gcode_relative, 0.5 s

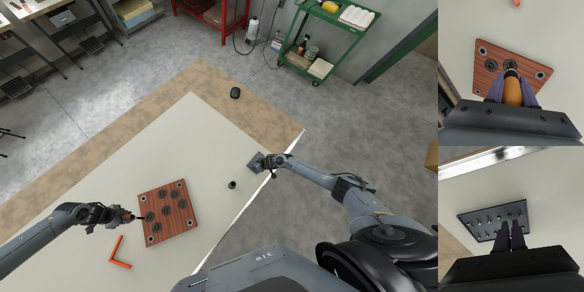R 360 -338 34, 19 9 -98, -45 89 0, 9. L 290 458 170, -18 -15 -97, 96 19 -21, 31. Base. Camera 213 -17 1023, 35 -11 -93, -30 -95 0

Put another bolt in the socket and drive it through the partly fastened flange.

T1 G91 G1 X0.9 Y0.4 Z-11.5 A0.0 B0.0 C0.0 S9.5
T2 G91 G1 X0.8 Y0.9 Z-6.1 A0.0 B0.0 C0.0 S0.3
